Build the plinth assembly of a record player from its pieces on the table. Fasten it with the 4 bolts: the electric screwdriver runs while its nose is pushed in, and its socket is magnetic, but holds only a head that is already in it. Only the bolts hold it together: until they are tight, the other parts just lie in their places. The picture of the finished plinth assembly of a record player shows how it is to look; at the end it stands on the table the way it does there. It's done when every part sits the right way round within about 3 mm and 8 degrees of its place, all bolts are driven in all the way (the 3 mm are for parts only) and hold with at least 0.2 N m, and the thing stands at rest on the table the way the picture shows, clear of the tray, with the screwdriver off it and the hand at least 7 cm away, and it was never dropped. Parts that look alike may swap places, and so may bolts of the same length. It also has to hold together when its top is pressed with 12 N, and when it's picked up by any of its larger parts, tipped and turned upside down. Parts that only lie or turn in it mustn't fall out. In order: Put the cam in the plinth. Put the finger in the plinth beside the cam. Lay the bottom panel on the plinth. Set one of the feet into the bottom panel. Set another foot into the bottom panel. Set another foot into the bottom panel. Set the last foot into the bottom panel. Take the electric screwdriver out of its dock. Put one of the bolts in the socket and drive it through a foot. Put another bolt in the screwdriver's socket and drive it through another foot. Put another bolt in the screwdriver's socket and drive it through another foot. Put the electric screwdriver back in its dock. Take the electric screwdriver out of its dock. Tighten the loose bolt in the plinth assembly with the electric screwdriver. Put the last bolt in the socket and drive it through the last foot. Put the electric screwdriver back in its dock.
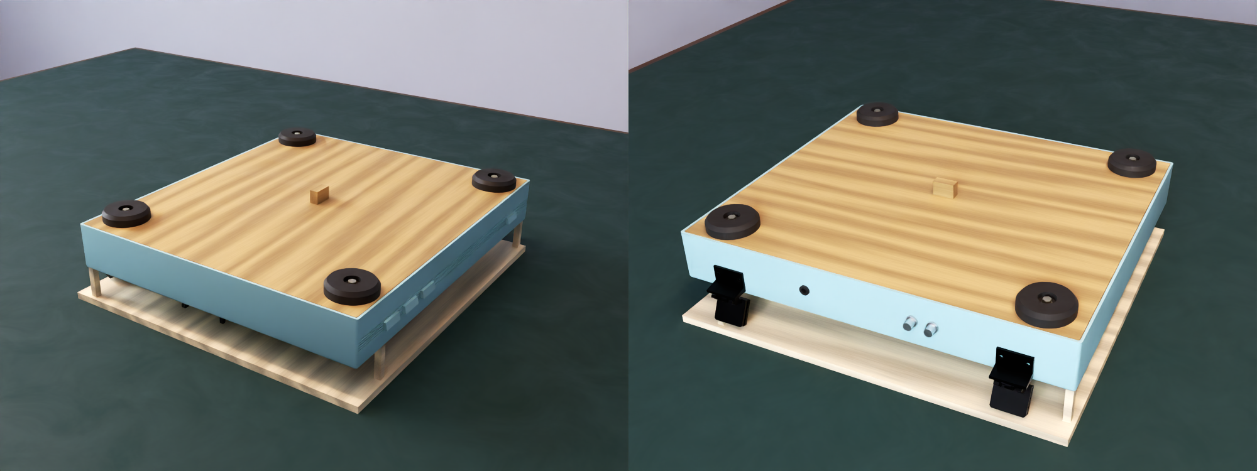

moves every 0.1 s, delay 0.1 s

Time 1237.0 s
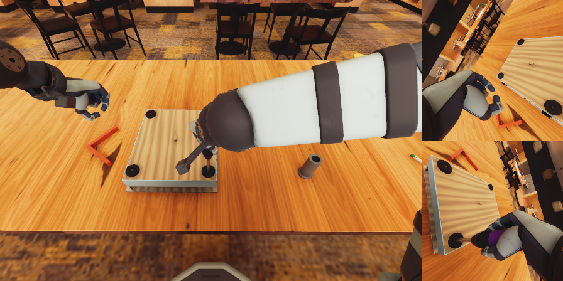C550 R500594320518598510450500587021t503513603i518548606m504545606r489540602e560513272 L436577332500600500474500403004t514472590i515448592m506463562r492466555e454503251 E500550

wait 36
Rt506522496
hold
hold
hold
R500502498
R500500498
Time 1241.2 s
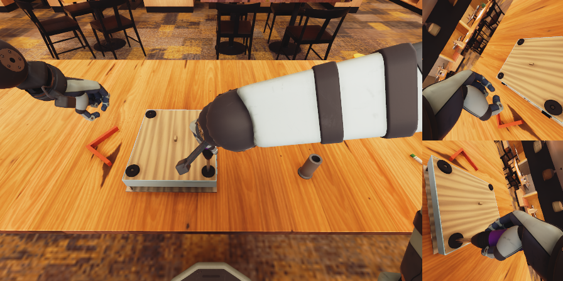C550 R500594320518598510450500587021t503513603i518548606m504546606r489540602e560513272 L436577332500600500474500403004t514472590i515448592m506463562r492466555e454503251 E500550

R500499498499498501500
R500499498499494501500
R499499497500491501500
R499498497500493501500
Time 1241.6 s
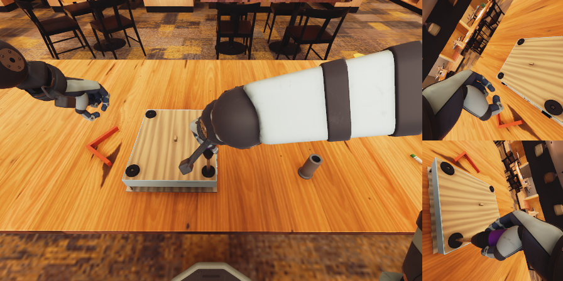C550 R500593320517598511446500584022t504513603i518548606m504546606r489540602e562513272 L436577332501600500474500403004t514472590i515448592m506463562r492466555e454503250 E500550

R500496498
R500494499499499500500
R499492499
R500491499500501501500
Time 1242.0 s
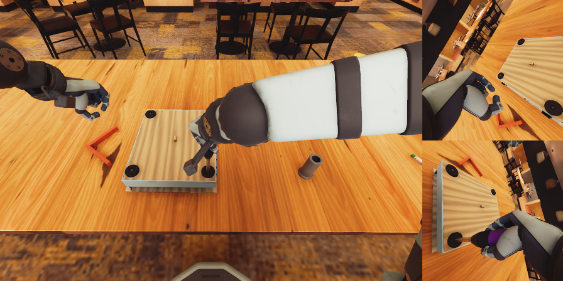C550 R500592319517598512441501581022t505513603i518549606m504546606r489540602e564513272 L436577331501600500474500403004t514472590i515448592m506463562r492466555e454503250 E500550

R501493499500502501500
R501495499
R500496499
Rt504522496
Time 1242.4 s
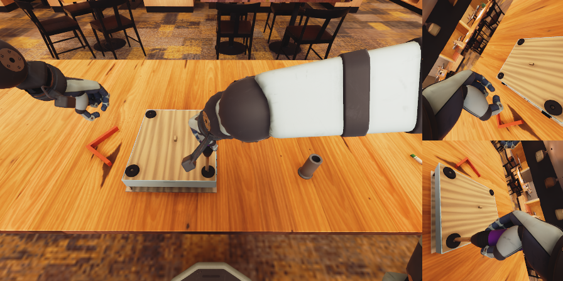C550 R500590319516598511443500582022t505513603i518549606m504546606r489540602e565513271 L436577332500600500474500403004t514472590i515448592m506463562r492466555e454503250 E500550

R500498499
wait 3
Rt503521496
R501495499
R501488499
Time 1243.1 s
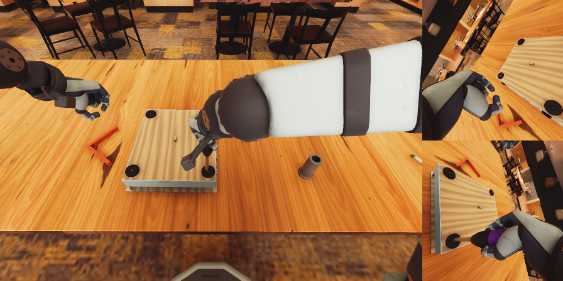C550 R500590320516598511443500582021t504513603i518549606m504546606r489540602e564513271 L436577332501600500474500403004t514472590i515448592m506463562r492466555e454503250 E500550

R501478499
R501470498
R500471498
R500478498
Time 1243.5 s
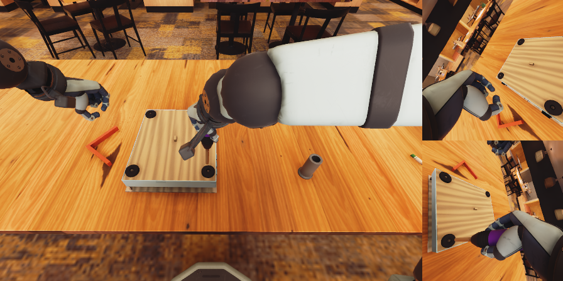C550 R500580319516598511443500582021t504513603i518549606m504546606r489540602e566511267 L436577332501600500474500403004t514472590i515448592m506463562r492466555e454503250 E500550

R500487499
hold
hold
hold
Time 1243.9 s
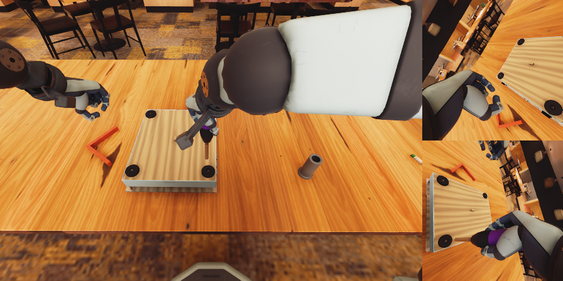C550 R500576320516598511443500582021t504513603i518549606m504546606r489540602e566509264 L436577332501600500474500403004t514472590i515448592m506463562r492466555e454503250 E500550

hold
hold
Rt503521496
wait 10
Rt502521496
hold
hold
hold
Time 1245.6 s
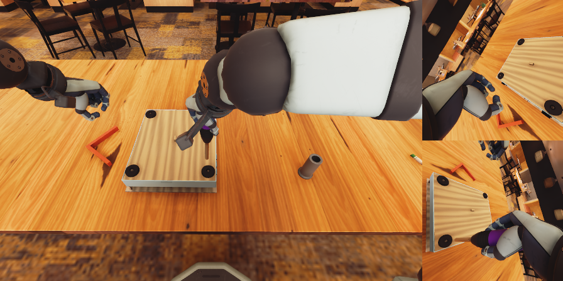C550 R500576319516598511443500582021t504513603i518548606m504546606r489540602e566509265 L436577332501600500474500403004t514472590i515448592m506463562r492466555e454503250 E500550

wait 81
R502498499
R508498500500499500500
R517499501500498500500
R529501502500496500500
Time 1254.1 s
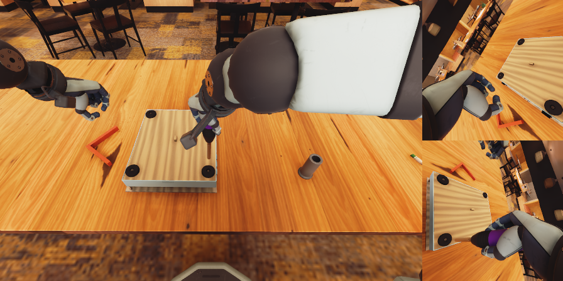C550 R502576320516598511442500581021t503513603i518548606m504546606r489540602e568509264 L436577332501600500474500403004t514472590i515448592m506463562r492466555e455503250 E500550

R539501502500494500500e540511499
R545501503501493500500
R548502503501494500500
R548502503500494499500
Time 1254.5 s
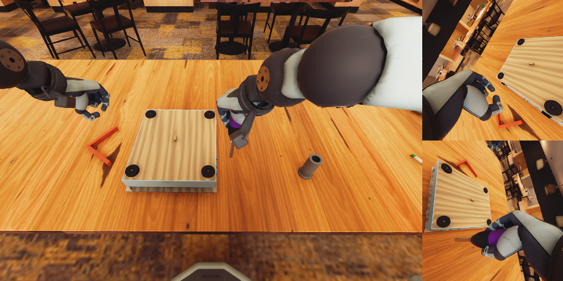C550 R518577322515598513435499576021t503513603i518548606m504546606r489540602e583513263 L436577332501600500474500403004t514472590i515448592m506463562r492466555e454503250 E500550

R547502503500493499500
R547503503500493500500
R547503503500493500500e540531492
R547503504500493499500
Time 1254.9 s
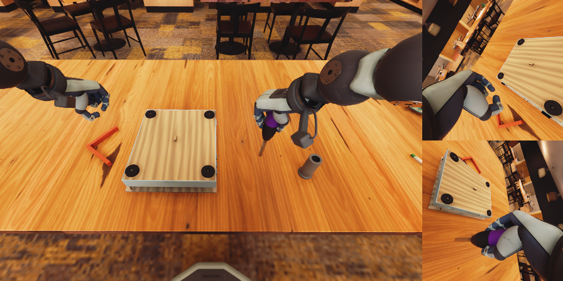C550 R538579323514598515428499570021t503513603i518548606m504546606r489540602e601522258 L436577332501600500474500403004t514472590i515448592m506463562r492466555e454503250 E500550

R548504505500493499500e531531491
R547503505501493499500e528533491
R547502505501493500500
R548501505500493499500
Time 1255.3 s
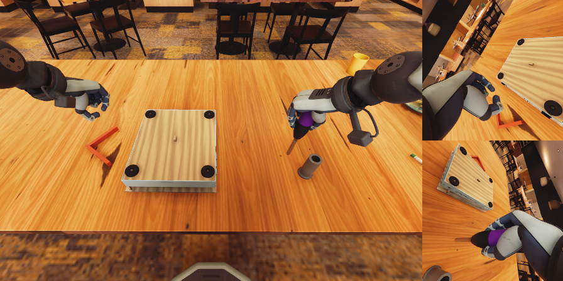C550 R559581326512598517421499562021t503513603i518548606m504546606r489540602e616536254 L436577332500600500474500403004t514472590i515448592m506463562r492466555e454503250 E500550

R547501504500494499500e513520492
R541502503501494499500
R534505501500495499500e509517498
R520508500500497499500
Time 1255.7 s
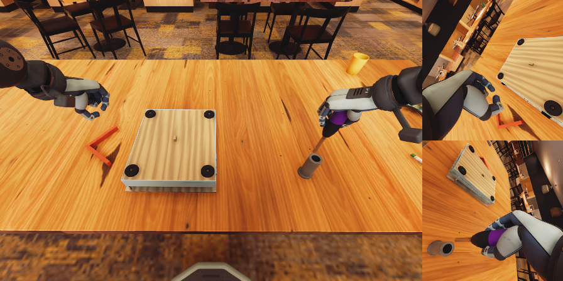C550 R577582328511598519416499554021t503514603i518548606m504546606r489540602e622546250 L436577332500600500474500403004t514472590i515448592m506463562r492466555e454503250 E500550

R508510499
R501506498
hold
hold
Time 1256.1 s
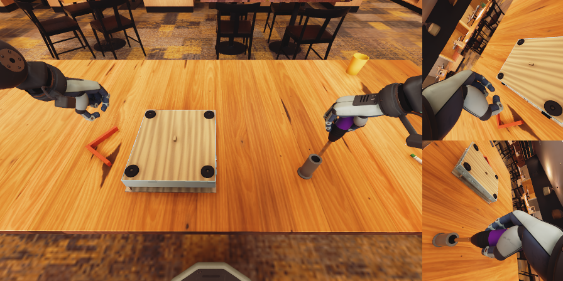C550 R582586328511598519415499553021t503514603i518548606m504546606r489540602e624550249 L436577332500600500474500403004t514472590i515448592m506463562r492466555e454503250 E500550

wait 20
Rt504521496
hold
hold
hold
hold
hold
hold
hold
R499500499
R498505500501500500500
R498511500
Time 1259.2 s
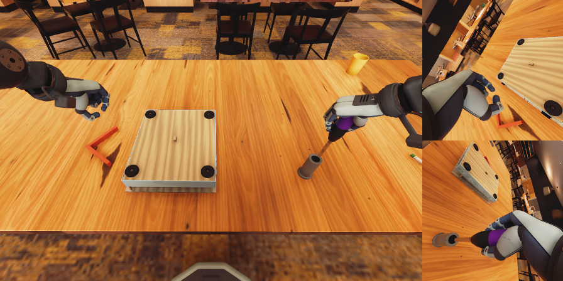C550 R582586328511598519415499553021t503514603i518548606m504546606r489540602e624550249 L436577332500600500474500403004t514472590i515448592m506463562r492466555e454503250 E500550

R498516499501500500500
R498519498
R498522499
R499525499
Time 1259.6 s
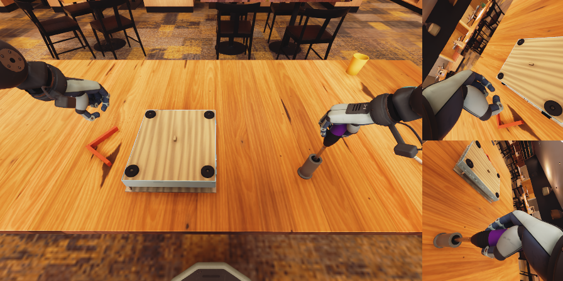C550 R581593328511597520415498553021t503514603i518548606m504546606r489540602e625554248 L436577332500600500474500403004t514472590i515448592m506463562r492466555e454503250 E500550

R500525499
R500523499
R499519499
R498514499
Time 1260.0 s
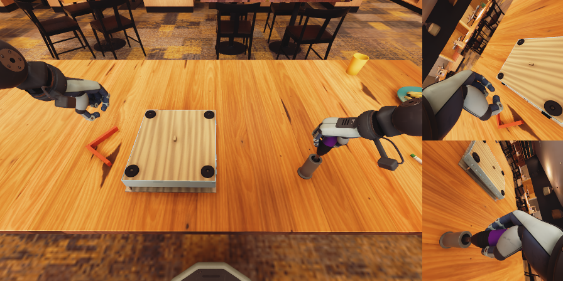C550 R581604328511597520415498553021t503514603i518548606m504546606r489540602e627559248 L436577332500600500474500403004t514472590i515448592m506463562r492466555e454503250 E500550

R498511499
R498509499
R499508498
R500506498
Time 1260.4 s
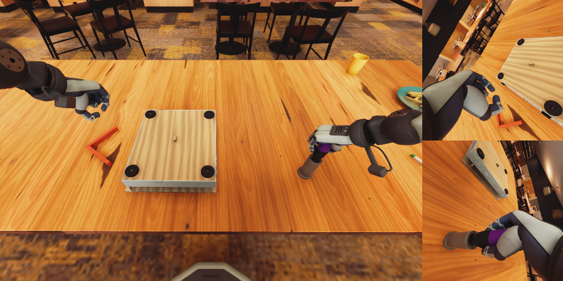C550 R581610329511597520415498553021t503514603i518548606m504546606r489540602e627561248 L436577332500600500474500403004t514472590i515448592m506463562r492466555e454503250 E500550

hold
R499500499
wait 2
Rt503515498i499491497m500495497
Rt501504500i500497499m500498499
Rt500499500i500501500m500501500
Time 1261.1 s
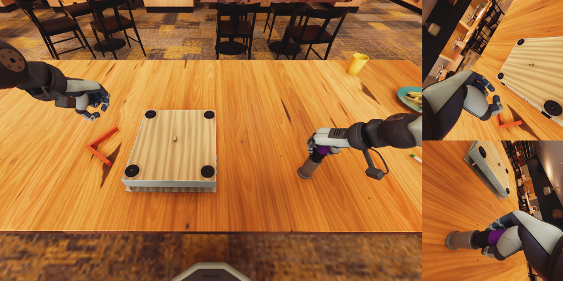C550 R581612328511597520415498553021t503513603i518549606m504545605r489540602e628562248 L436577332500600500474500403004t514472590i515448592m506463562r492466555e454504251 E500550

Rr500501500
Ri500501500m500501500r500502500
Rt500500499i500501500m500501500
Rt500497500i500503500m500504500r500504500
Rt503495500i500509499m500509499r500510500
Rt507494501i499514499m500512499r500513500
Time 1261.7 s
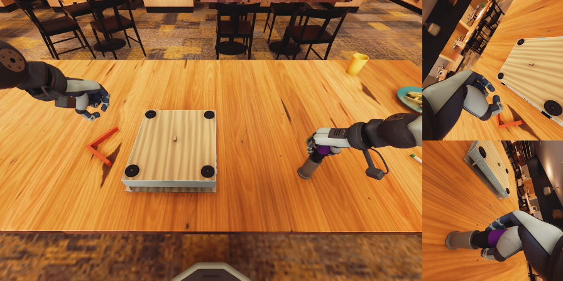C550 R581612328511597520415498553028t504510603i519552606m504549606r489543602e628562248 L436577332500600500474500403004t514472590i515448592m506463562r492466555e454504251 E500550

Rt509492501i499515500m500516500r500519500
Rt509490500i499514500m500515500r500520500
Rt508488500i500512500m500516500r500521500
Rt506490500r500513500
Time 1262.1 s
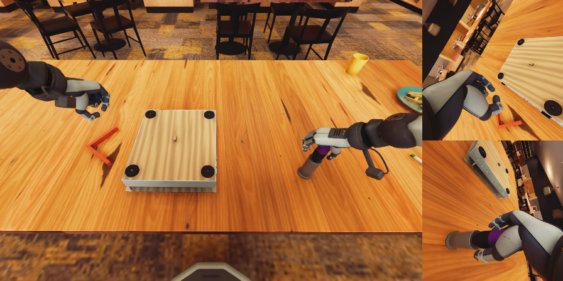C550 R581612328511597520415498553056t513500604i518569606m503567605r489564602e628562248 L436577332500600500474500403004t514472590i515448592m506463562r492466555e454504251 E500550

Rt505493500i500504500m500506500r500508500
R499499499t499500500
R499493499t495505500
R499484499t494507501
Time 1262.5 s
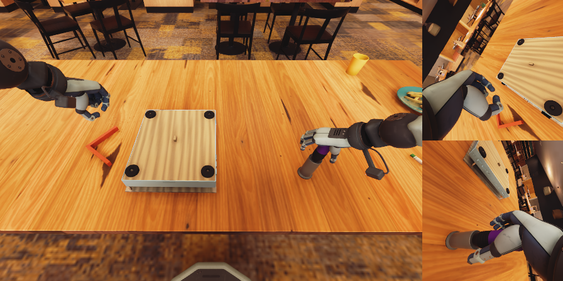C550 R581612328511597520415499553070t517492604i518575605m503575605r489575602e628562248 L436577332500600500474500403004t514472590i515448592m506463562r492466555e454504251 E500550

R499473500501500500500t496506500
R499466500
R499462500t500504500
R499461499t500503500
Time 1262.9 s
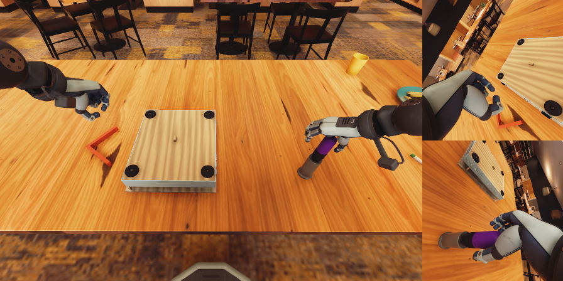C550 R581600329511597521415498553063t513499604i518575605m503575605r489575602e627558248 L436577332500600500474500403004t514472590i515448592m506463562r492466555e454503250 E500550

R498462499t500503500
R498466498t500503500
R498474498
R498482499
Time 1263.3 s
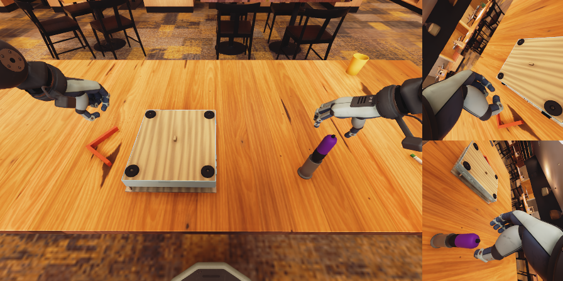C550 R581585328511597521415498553059t513503604i518575605m503575605r489575602e624551249 L436577332500600500474500403004t514472590i515448592m506463562r492466555e454503250 E500550

R499491499
hold
hold
hold
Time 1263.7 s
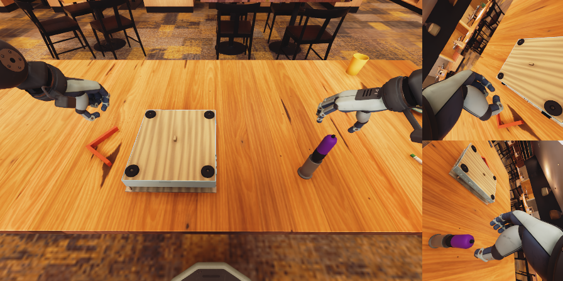C550 R581582328511597521415498553059t513503604i518575605m503575605r489575602e623548249 L436577332500600500474500403004t514472590i515448592m506463562r492466555e454503250 E500550

hold
hold
hold
hold
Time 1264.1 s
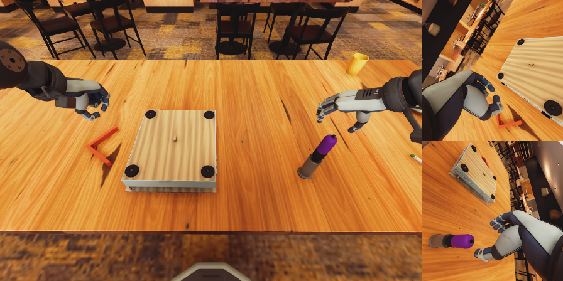C550 R581582328511597521415498553059t513503604i518575605m503575605r489575602e623548249 L436577332500600500474500403004t514472590i515448592m506463562r492466555e454503250 E500550

hold
hold
hold
hold
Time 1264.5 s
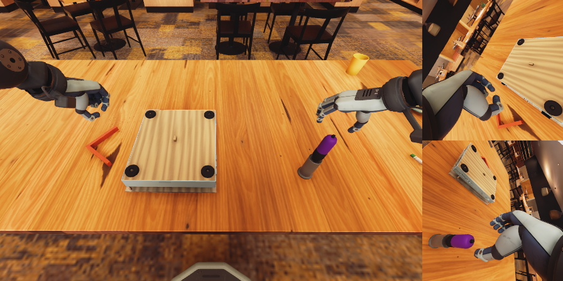C550 R581582328511597521415498553059t513503604i518575605m503575605r489575602e623548249 L436577332500600500474500403004t514472590i515448592m506463562r492466555e454503250 E500550

done
